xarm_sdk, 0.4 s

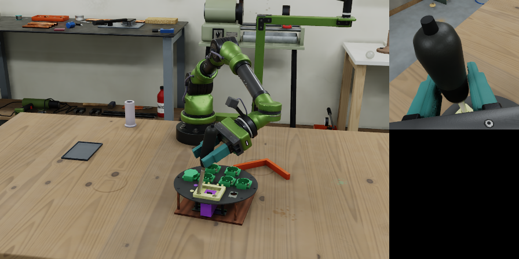R 594 95 951, 50 -75 -44, -76 -62 19, 36. Camera 1726 242 1466, -92 -14 -36, -15 99 1
arm.set_servo_cartesian([594.1, 94.9, 951.2, 156.5, -61.6, -29.6])
arm.set_gripper_position(327)

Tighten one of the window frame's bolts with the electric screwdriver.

arm.set_servo_cartesian([587.9, 85.1, 952.3, 168.6, -61.1, -40.3])
arm.set_gripper_position(1)
